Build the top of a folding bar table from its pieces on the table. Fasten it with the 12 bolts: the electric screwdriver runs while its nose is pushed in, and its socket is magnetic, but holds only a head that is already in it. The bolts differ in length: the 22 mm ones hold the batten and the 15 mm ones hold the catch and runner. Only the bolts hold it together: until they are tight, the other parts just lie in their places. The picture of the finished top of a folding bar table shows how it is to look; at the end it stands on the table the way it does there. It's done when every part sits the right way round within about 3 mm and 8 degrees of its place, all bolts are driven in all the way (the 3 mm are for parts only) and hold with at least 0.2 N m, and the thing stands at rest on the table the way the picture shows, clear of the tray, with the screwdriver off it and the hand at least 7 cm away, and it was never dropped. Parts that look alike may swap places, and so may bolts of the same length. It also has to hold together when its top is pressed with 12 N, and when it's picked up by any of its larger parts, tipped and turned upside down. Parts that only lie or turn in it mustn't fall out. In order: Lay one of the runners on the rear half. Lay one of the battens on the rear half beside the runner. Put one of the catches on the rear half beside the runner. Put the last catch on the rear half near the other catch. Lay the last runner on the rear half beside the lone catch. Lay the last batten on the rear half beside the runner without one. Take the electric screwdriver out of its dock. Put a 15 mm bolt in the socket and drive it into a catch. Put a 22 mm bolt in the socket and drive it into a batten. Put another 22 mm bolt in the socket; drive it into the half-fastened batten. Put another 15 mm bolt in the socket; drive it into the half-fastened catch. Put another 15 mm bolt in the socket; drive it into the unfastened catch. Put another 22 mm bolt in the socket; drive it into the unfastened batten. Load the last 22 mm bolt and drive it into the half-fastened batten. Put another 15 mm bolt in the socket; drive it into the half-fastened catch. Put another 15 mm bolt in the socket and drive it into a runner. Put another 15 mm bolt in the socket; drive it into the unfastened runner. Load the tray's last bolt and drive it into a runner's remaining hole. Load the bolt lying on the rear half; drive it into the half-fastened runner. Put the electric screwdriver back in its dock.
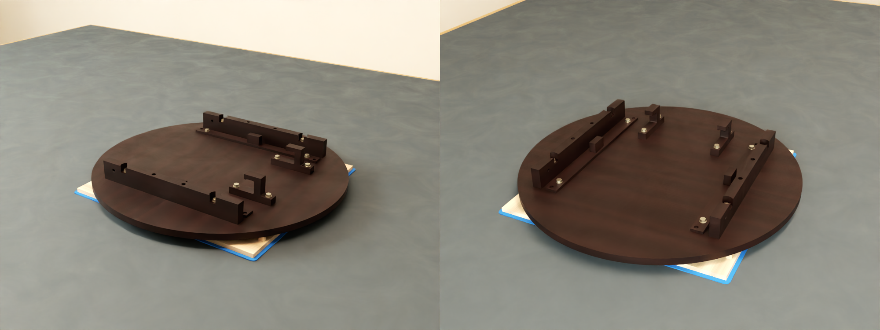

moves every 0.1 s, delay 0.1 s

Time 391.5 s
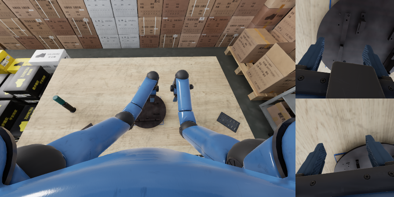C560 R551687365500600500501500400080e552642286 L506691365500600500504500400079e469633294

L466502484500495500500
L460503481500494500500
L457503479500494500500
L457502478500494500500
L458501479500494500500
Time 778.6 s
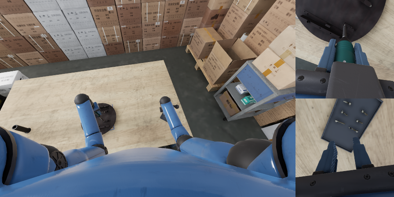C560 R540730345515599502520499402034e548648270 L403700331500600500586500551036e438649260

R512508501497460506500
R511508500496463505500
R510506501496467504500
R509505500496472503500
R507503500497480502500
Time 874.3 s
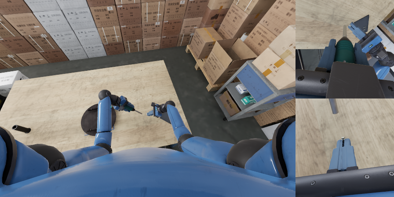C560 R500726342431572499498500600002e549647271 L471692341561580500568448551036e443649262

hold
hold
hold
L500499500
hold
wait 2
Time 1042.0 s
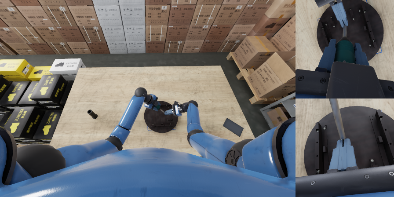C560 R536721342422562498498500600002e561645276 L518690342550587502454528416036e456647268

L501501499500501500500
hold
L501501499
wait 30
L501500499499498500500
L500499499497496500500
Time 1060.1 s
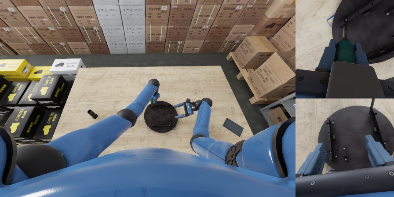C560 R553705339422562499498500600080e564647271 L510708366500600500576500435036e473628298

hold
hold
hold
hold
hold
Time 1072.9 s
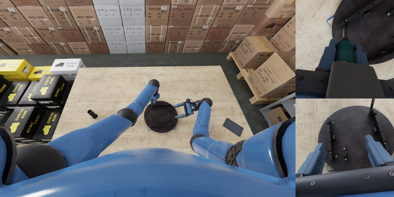C560 R553705339422562499498500600080e564647271 L510710366500600500576500435036e474628299

hold
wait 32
L499502499
L499497499
L499490499
L496484499500499500500
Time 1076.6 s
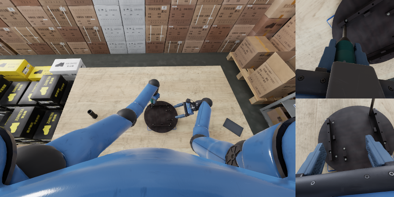C560 R553705339422562499498500600080e564647271 L510709365500600500576500435036e473628298

L491476499500498500500
L481477496500495500500
L470481494500491500500
L461487493500489500500
L454491493499487500500
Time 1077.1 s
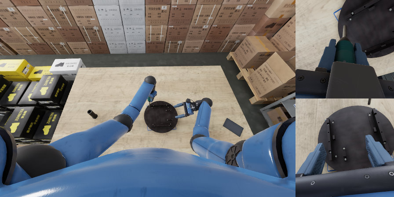C560 R553705339422562499498500600080e564647271 L501699364500600500581500441036e467635292

L450493492499486501500
L449494492500486501500
L449494492500486500500
L449493492500486500500
L450493491500486501500
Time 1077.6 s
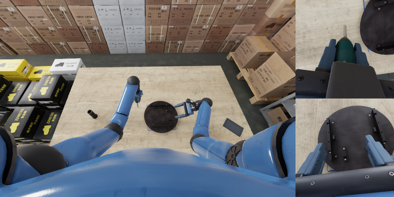C560 R554705339422562499498500600080e564647270 L474695360500600500593500464036e454642283

L450493491500485501500
L451493493500486500500
L454493494500487500500
L454492494500487501500
L452492493499486501500
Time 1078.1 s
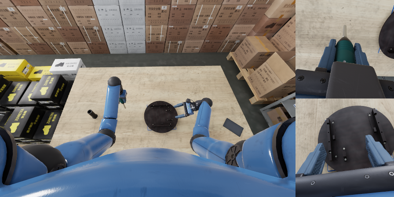C560 R554705339422562499498500600080e564647270 L445691356500600500600500492036e444645277

L451492493500486500500
L450492493500486500500
L449493492500486501500
L450492493500486501500
L451492493500486501500
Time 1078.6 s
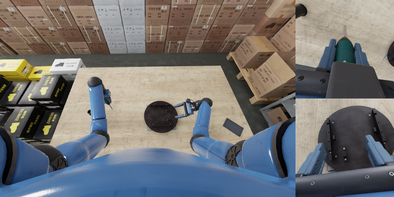C560 R554705339422562499498500600080e564647270 L420688352500600500599500516036e438645276

L452492493500486500500
L452492492500486500500
L451492492500486501500
L453492493500487501500
L458492494500488500500
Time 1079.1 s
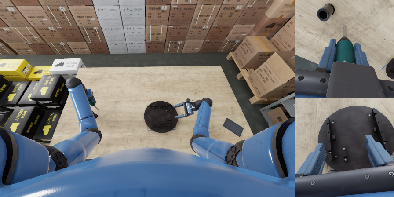C560 R554705339422562499498500600080e564647270 L393684348500600500591500542036e428643279

L467493496500490500500
L478495497500494501500
L488497497500497501500
hold
hold
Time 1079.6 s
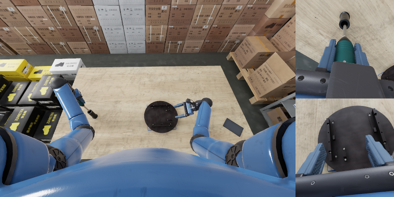C560 R554705339422562499498500600080e565647270 L377682346500600500583500556036e421640281

hold
hold
hold
hold
hold
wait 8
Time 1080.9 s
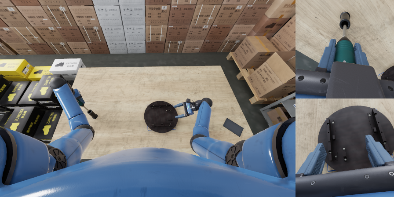C560 R554705339422562499498500600080e564647270 L377682346500600500583500555036e421640281

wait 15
L500500500
L500503500500499500500
L500507500
L501513500
L501519500
L501522500
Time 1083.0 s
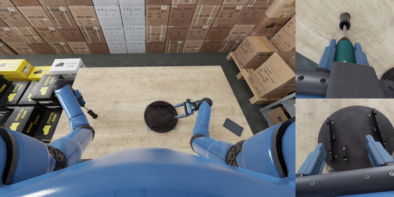C560 R554705339422562499498500600080e564647270 L377686346500600500583500556036e421640281

L500523499
L500523499
L500522499
L500520499
L500518499
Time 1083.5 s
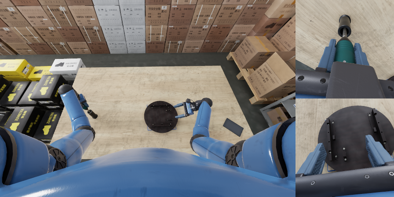C560 R554705339422562499498500600080e564647270 L377699346500600500583500556036e422640280

L500515500
L500513500
L500511499
L501508499
L501506500
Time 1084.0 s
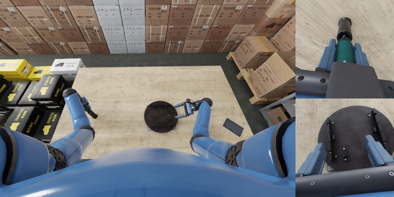C560 R554705339422562499498500600080e564647270 L377709346500600500583500556036e421640281

L500505500
L500505499
L500504499
L500503500
L500501500
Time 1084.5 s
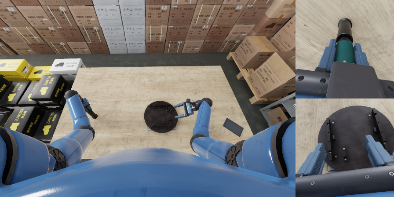C560 R554705339422562499498500600080e564647270 L377712346500600500583500556036e421640281

hold
L500499500
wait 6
L500499500500500500526
hold
hold
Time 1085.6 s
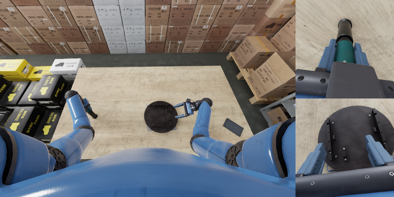C560 R554705339422562499498500600080e564647270 L377713346500600500583500556036e421640281

L501500499
hold
hold
L500499500
L500496500
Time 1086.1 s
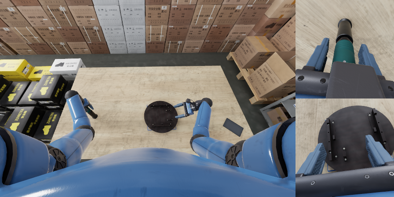C560 R553705339422562499498500600080e564647271 L377713346500600500583500556062e421640281

L500492500500500500518
L500485499
L500477499
L500471499
L500466500
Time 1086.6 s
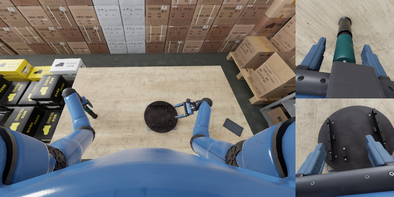C560 R553705339422562499498500600080e564647271 L377703346500600500583500556080e422641280

L500467501
L500472501
L500479500
L500486500
L500493500
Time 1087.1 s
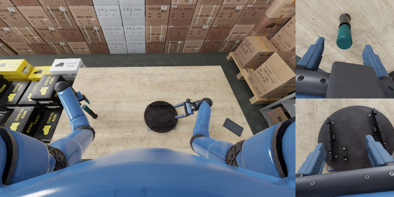C560 R553705339422562499498500600080e564647271 L377690346500600500583500556080e421640281

hold
hold
hold
hold
hold
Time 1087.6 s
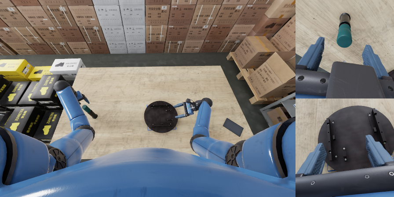C560 R553705339422562499498500600080e564647271 L377689346500600500583500556080e421640281

hold
hold
hold
hold
hold
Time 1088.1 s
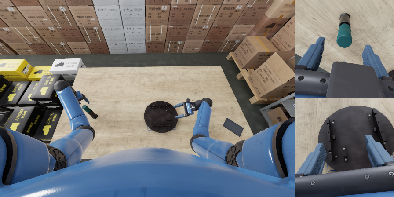C560 R553705339422562499498500600080e564647271 L377689346500600500583500556080e421640281

done
